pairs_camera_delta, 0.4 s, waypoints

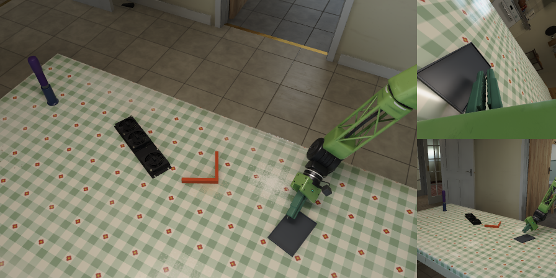R 260 255 1127, -52 84 -16, -57 -48 -67, 6. Base. Camera 1084, 0 -63 -78

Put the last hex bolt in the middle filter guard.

position x=-5 y=-12 z=+4 rotation rx=+15.2 ry=-28.1 rz=-3.9 grip=-6 | base forward=+0 left=+0 turn_left=+0.0
